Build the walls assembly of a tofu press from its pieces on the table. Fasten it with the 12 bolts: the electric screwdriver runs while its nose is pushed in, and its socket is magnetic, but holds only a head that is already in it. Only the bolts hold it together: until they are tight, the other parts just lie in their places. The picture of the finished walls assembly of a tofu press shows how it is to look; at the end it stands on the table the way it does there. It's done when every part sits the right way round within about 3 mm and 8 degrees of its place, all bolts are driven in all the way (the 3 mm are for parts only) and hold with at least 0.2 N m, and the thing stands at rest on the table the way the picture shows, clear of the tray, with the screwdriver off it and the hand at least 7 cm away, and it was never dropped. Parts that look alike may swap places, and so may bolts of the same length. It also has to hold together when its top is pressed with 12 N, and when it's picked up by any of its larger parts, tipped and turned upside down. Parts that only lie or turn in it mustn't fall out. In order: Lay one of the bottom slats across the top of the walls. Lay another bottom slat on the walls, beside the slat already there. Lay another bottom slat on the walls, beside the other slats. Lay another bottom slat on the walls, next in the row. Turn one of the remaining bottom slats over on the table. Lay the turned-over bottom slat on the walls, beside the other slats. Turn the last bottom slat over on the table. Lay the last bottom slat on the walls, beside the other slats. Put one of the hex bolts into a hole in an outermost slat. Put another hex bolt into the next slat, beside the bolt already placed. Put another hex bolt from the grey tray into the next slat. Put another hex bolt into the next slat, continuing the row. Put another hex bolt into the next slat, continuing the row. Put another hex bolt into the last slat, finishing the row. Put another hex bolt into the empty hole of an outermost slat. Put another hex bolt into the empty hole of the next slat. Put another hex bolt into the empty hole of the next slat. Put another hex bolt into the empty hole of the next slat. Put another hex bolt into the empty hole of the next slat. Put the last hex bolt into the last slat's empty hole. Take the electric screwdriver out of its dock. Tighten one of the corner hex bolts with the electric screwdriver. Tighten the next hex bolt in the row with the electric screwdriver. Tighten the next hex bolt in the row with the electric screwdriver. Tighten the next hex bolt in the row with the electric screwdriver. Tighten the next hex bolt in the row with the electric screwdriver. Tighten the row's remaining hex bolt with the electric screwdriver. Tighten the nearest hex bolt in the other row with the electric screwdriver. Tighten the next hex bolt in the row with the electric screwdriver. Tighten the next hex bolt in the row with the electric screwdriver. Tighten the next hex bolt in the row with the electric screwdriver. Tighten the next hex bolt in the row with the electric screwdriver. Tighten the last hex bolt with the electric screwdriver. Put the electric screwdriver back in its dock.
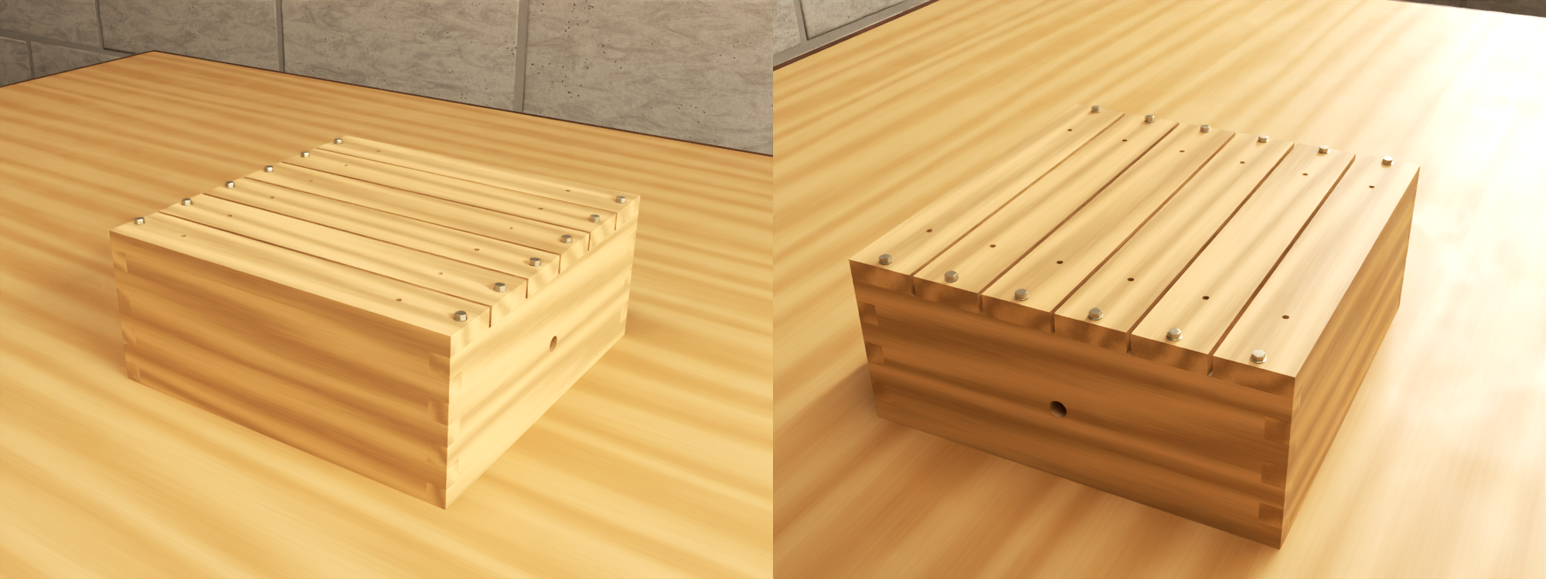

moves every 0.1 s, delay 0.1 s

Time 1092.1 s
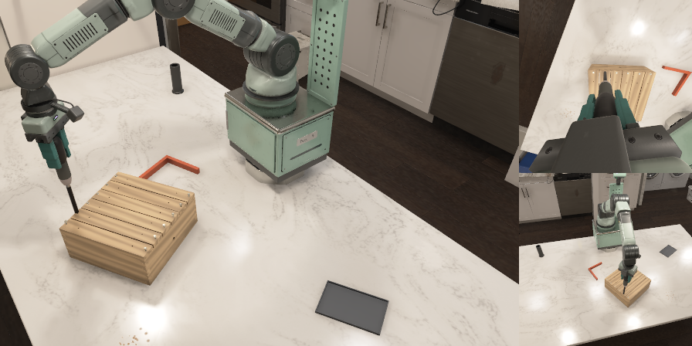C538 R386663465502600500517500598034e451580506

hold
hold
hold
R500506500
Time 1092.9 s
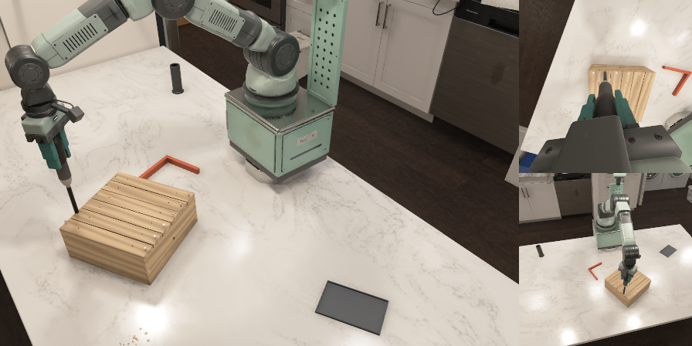C538 R386663465502600500517500598034e451580506

hold
hold
hold
hold
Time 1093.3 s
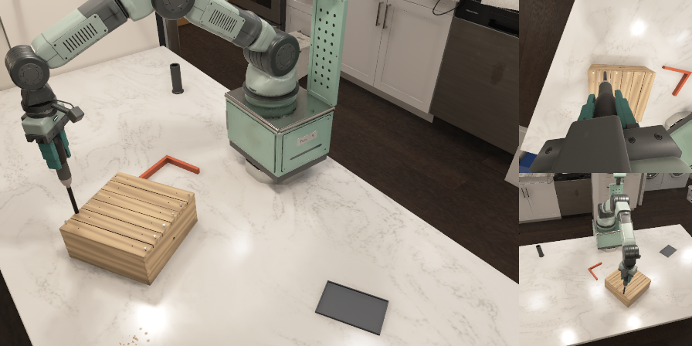C538 R386663465502600500517500598034e451580506

R500506500
hold
hold
hold
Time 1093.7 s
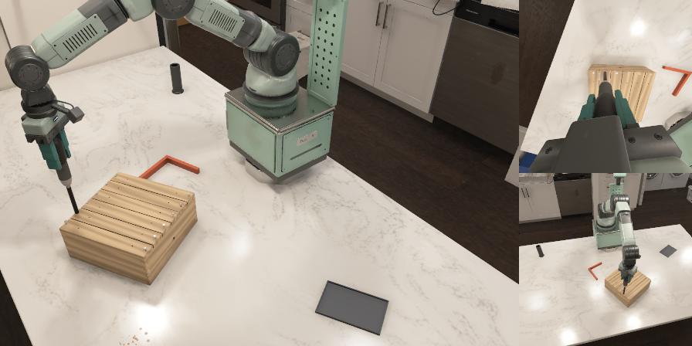C538 R386663465502600500517500598034e451580506

hold
hold
hold
hold
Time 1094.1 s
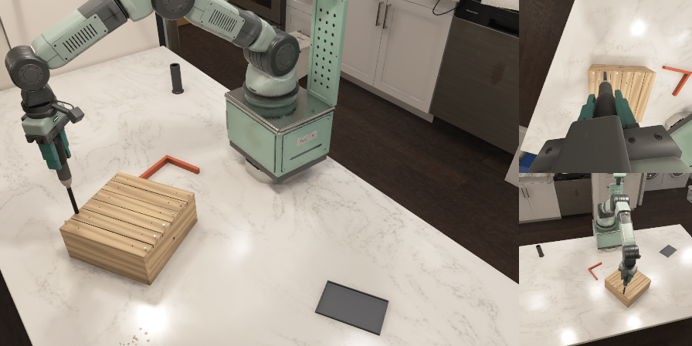C538 R386663465502600500517500598034e451580506

hold
R501505500
hold
R500506500
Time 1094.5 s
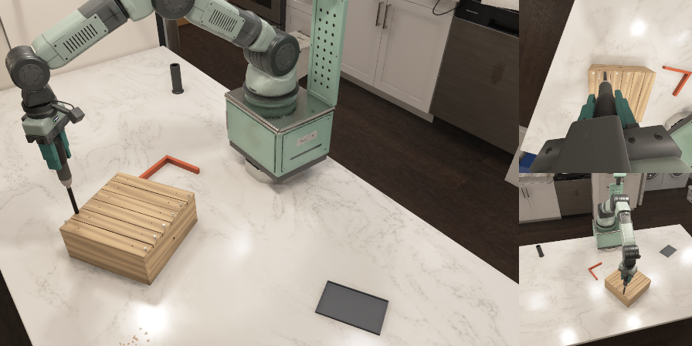C538 R386663465501600500517500598034e451580506

hold
R500505500
hold
hold
